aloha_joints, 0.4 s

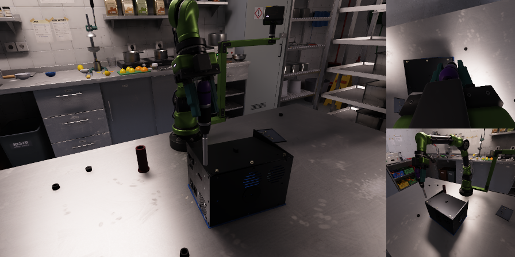R joints 9 14 -17 74 -9 84 -50, 470 -148 353, 41 1 -91, 0 -100 -1, 35. Camera 886 -369 524, -83 38 -42, 43 90 -3
[0.149, 0.248, -0.293, 1.289, -0.160, 1.464, -0.881, 0.37]

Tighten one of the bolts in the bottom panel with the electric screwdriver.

[0.142, 0.254, -0.290, 1.282, -0.163, 1.463, -0.871, 0.26]
